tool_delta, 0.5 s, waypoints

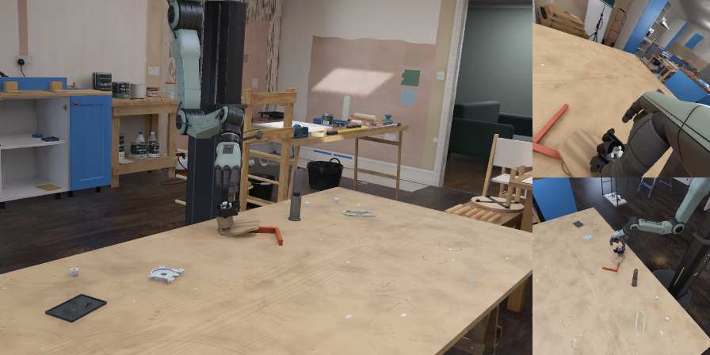R -76 471 1830, 7 100 2, -7 2 -100, 61, tips 19 1 149, 19 110 150, 8 53 90, -13 48 80. Base. Camera 615, 1 22 98, 100 -7 0

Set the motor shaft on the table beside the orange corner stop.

R476492524510521503500t500501500i500500500m500500500r500500500 B500500500
